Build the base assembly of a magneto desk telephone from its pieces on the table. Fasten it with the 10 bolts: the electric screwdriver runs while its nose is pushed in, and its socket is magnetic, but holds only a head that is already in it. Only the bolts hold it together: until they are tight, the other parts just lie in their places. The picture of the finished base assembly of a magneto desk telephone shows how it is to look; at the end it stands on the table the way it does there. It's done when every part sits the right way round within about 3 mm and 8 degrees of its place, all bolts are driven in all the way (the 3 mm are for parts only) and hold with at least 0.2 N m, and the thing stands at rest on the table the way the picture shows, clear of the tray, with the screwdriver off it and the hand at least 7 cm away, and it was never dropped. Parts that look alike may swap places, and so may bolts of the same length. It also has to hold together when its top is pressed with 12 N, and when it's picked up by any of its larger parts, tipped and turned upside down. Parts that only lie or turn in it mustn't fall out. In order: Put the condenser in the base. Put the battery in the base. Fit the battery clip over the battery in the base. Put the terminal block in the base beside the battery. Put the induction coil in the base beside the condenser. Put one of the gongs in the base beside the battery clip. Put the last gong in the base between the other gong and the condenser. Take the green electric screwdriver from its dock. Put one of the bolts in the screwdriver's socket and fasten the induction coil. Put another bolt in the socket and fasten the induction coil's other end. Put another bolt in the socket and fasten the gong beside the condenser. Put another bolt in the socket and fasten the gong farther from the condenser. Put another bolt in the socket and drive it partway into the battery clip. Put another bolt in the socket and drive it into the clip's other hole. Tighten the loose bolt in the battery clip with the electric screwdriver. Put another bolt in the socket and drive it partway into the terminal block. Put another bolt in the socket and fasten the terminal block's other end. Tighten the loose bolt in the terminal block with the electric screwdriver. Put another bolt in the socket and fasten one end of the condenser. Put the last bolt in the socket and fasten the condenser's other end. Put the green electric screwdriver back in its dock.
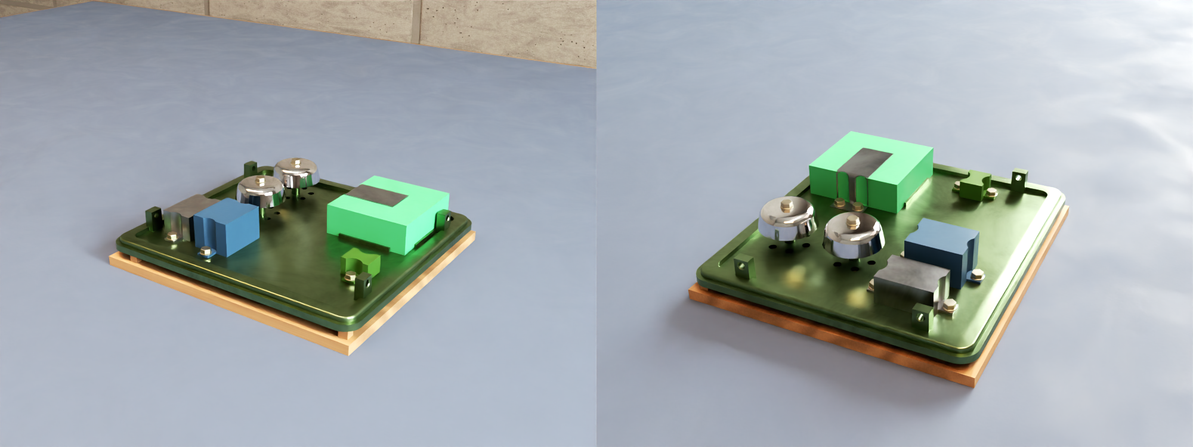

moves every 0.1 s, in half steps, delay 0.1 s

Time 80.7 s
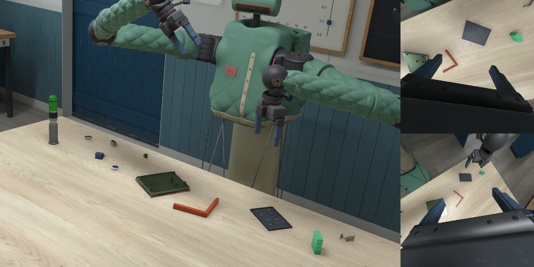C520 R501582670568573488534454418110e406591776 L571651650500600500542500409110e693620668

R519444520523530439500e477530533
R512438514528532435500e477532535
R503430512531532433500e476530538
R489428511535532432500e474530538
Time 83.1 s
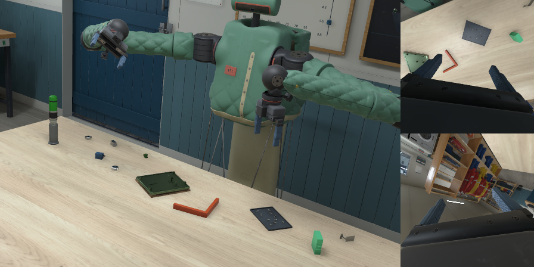C520 R424601682496531405580558516110e383614848 L571651650500600500542500409110e694620668

R458612594553532466500e500518539
R465606600551530471500 Le491516493
R472592602549526476500e502516532
R479578603548524479500 Le493492494
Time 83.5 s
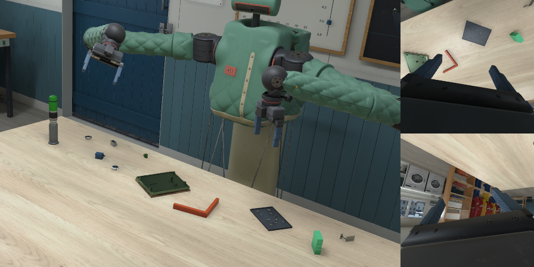C520 R416624701488564424594532512110e383617858 L571651650500600500542500409110e693622668

R486578605548522481500e503520525
R491556601543520483500 Le494494496
R495558601543518483500e503514523
R497548596540516486500 Le491514493
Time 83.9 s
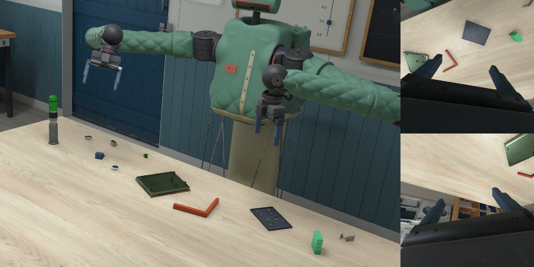C520 R413639722489586450599515504110e384618867 L571651650500600500542500409110e694619668

R501536588536512488500e502512516
R504524585532510489500 Le494492496
R505526582532510489500e503514512
R503512572529510493500 Le494496496
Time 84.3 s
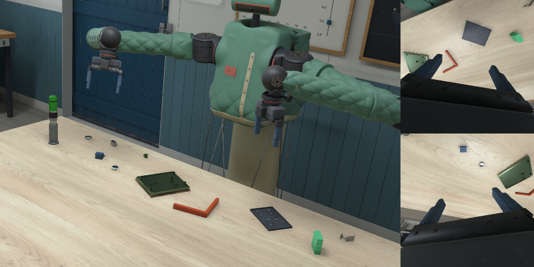C520 R414647740494596474600506498110e385619874 L571651650500600500542500409110e693621668

R505518565527508493500e501518504
R505506554522506496500
R507512549517504495500
R503502540516502496500
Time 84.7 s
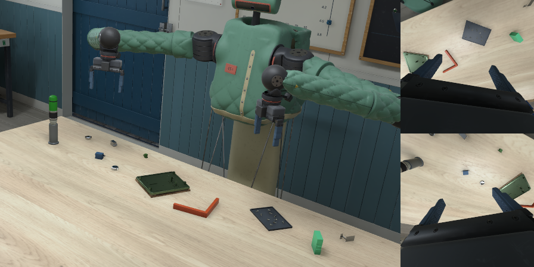C520 R414651753497600492600502493110e386620878 L571652650500600500542500409110e693620668

R502500532512502497500
R503500523508502499500
R504498516506502498500
R503498507
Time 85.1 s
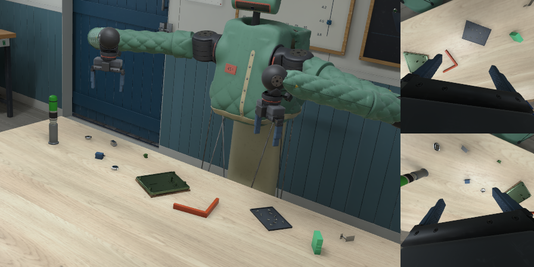C520 R415651759499600499600501491110e387620881 L571651650500600500542500409110e693620668

hold
hold
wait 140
R501498502500500500460
R502508510498504501460
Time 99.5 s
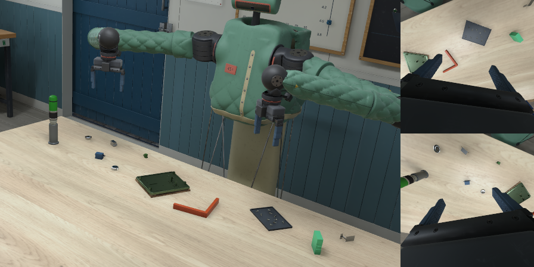C520 R415651759500600500600500491110e387620881 L571651650500600500542500409110e693620668

R505522517496512501460
R507548534491524504460
R508570546487534505474
R510588556485540506500
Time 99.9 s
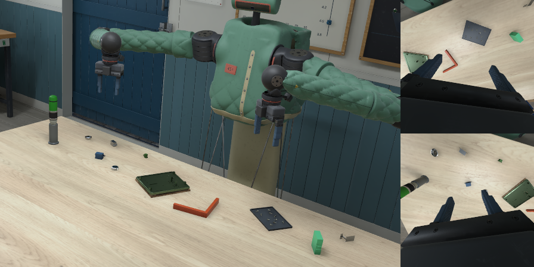C520 R416659764498600496598501480053e388620886 L570651650500600500542500409110e693620668

R513596559484544504500
R514596557482544503500
R515598559481546501500
R516596561481546501500
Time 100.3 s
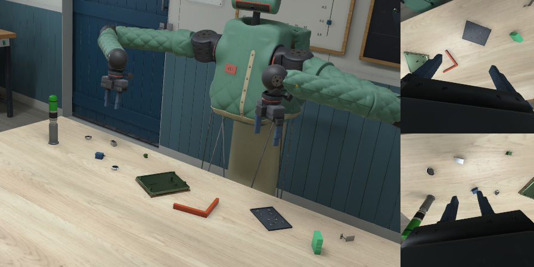C520 R418679775492599486587500450044e395619904 L571651650500600500542500409110e693620668

R516592561481544501500
R515594563478544500500
R511590560478542498500
R505582545481534497500
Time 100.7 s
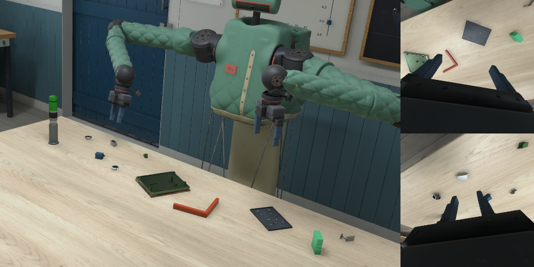C520 R421698787486596475567491426044e402614919 L571651650500600500542500409110e693620668

R502572525488524496500
R499552507493514499500
R497534499
R499514496
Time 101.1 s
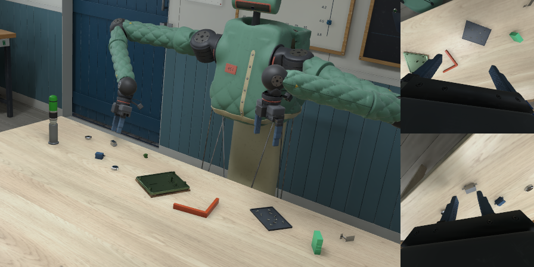C520 R420712792483594470555484418044e405613923 L570651650500600500542500409110e693620668

hold
hold
L503498501501500502500
L503498501
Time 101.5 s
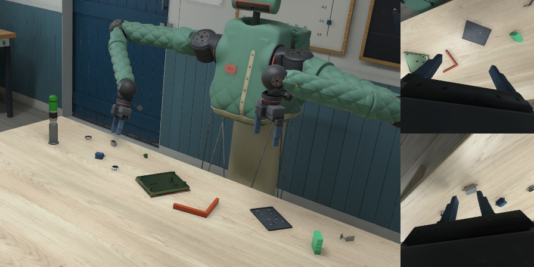C520 R420713791483594470555484418044e404614922 L570651650500600500542500409110e693620668

R501498502
hold
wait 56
R502500499505500496500
R501502497509500490500
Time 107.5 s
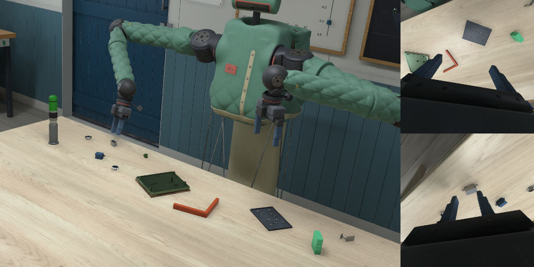C520 R420713791483594470555484418044e404614922 L571651650499600501542501409110e693620668

R497506493520498479500
R494510490528494467500
R494512485534494461500
R494514485539494457500e463548424
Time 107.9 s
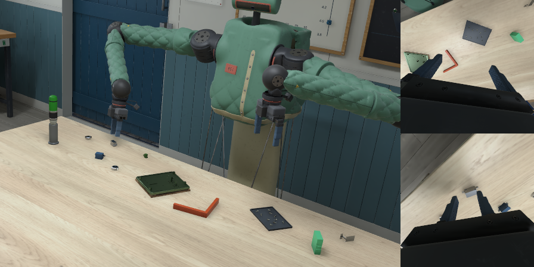C520 R420715790497598482554487417044e401618917 L571651650499600501542501409110e693620668

R494512485540492454500
R491506484540492454500
R492506486540492456500
R491502484540492456500
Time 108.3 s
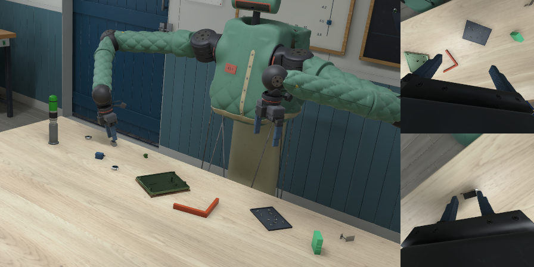C520 R418718787528596509555492417044e395627902 L570651650499600501542501409110e693620668

R490504487540492456500
R488502487539494458500e480550402
R489500489534494462500
R489496489529494469500
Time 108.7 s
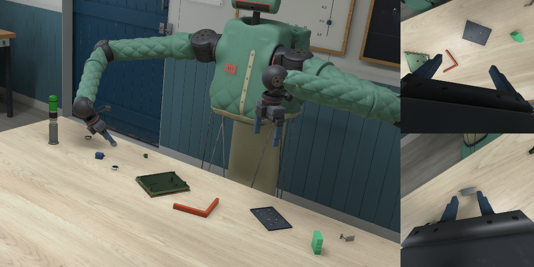C520 R416720784554576536557498418044e390638885 L571651650499600501542501409110e694620668

R493496494522496478500
R497498497514498486500
hold
hold
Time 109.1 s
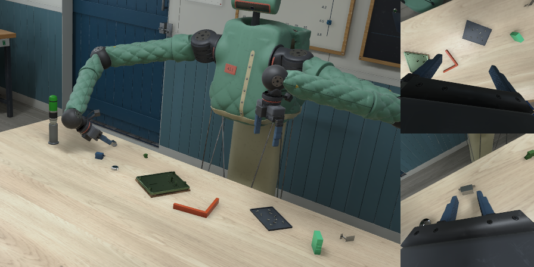C520 R414719782565559548559501419044e389643874 L571651650499600501542501409110e694620668

R501498502500500500500
hold
hold
hold
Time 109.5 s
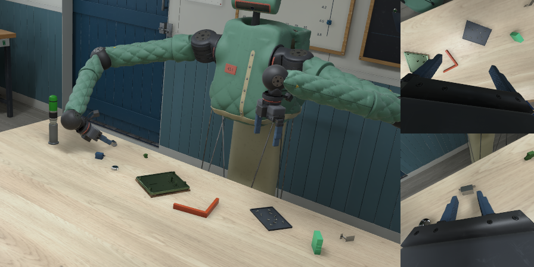C520 R414719782565558549560500420044e389643874 L571651650499600501542501409110e694620668

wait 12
R503498503
R509504507
R518508512
R524512516500498500500
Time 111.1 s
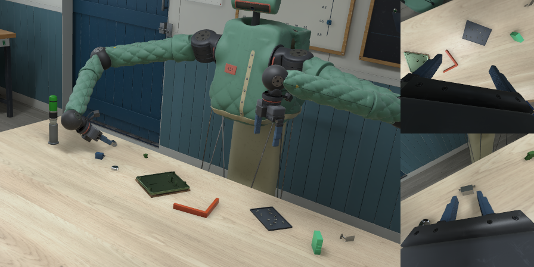C520 R414720782565558549559500420044e389644874 L571651650499600501542501409110e694620668

R524514516
R518512512
R512508508
R506502504
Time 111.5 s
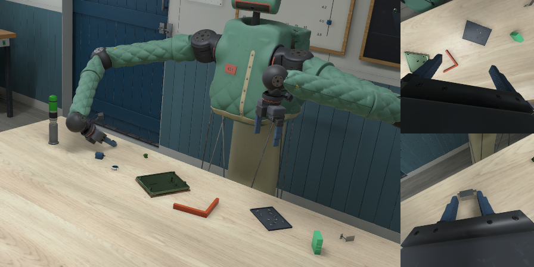C520 R418723785565558549560501420044e390644876 L571651650499600501542501409110e694620668

hold
R503498501500500500483
hold
hold
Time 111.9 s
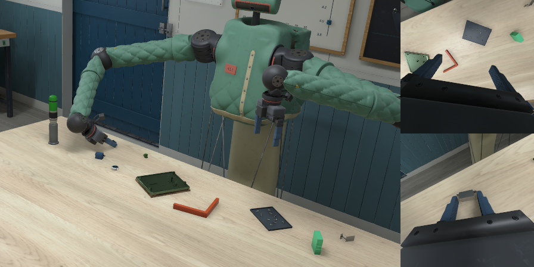C520 R419724786565558549560501420044e390644876 L571651650499600501542501409110e694620668

R501496502
hold
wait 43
R501490502 L502492499500502500460
R501476504 L503482497500504500460
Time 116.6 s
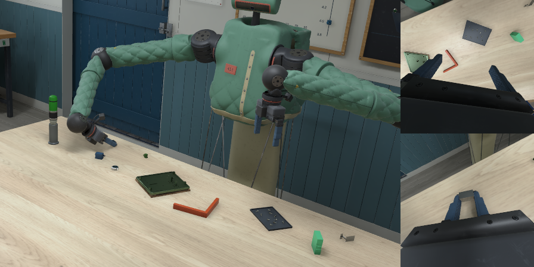C520 R419724786565558549560501420031e390644876 L571651650499600501542501409110e694620668

R510462494498500505500 L512488487500516500460
R529456475491500516500 L530514468500538500460
R552462453485500527500e493486481 L547540455500554500460
R568476434478502537500 L556556447500564500465
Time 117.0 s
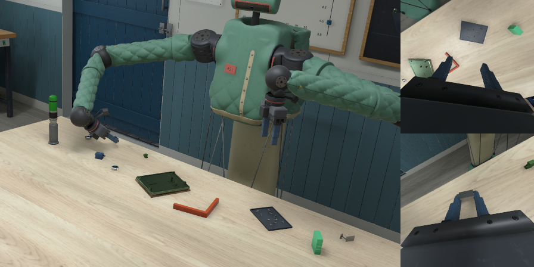C520 R423717783560564547560502420031e389642877 L574652645499600501525501403056e695620669

R576490420475502540500 L556562447500566500500
R580496414476502542500 L556566447500568500500
R583496411476502542500 L555566450500568500500
R582494413473502541500 L555564450498566501500
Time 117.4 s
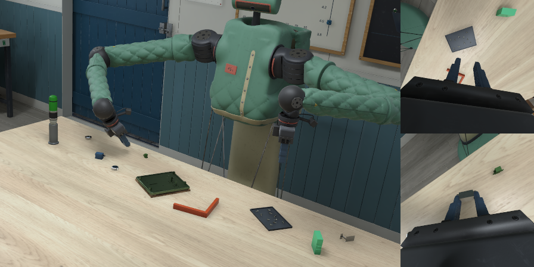C520 R438715766539585535558506419031e388642870 L585666635500600502478502402031e703620675

R582490415471502542500e497520406 L555562450498566501500
R584488419471502542500 L555560448498568501500e513500512
R582488420471502542500 L550560448500568500500
R579492417473502541500 L547558446500566500500
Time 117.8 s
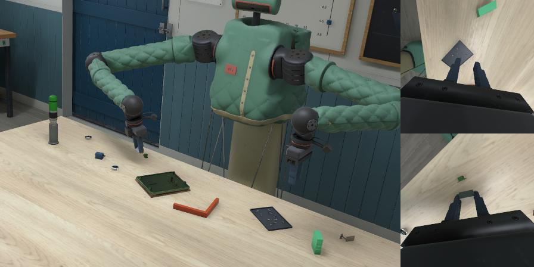C520 R455713748512598516555507417031e387646852 L596679624500600502436501423031e709621680

R576494416473504541500 L546562447500566500500
R573490419473504539500 L547560446498566501500
R575486423471502540500e536524363 L548558448498566501500
R579484423469500541500 L551558449498568501500
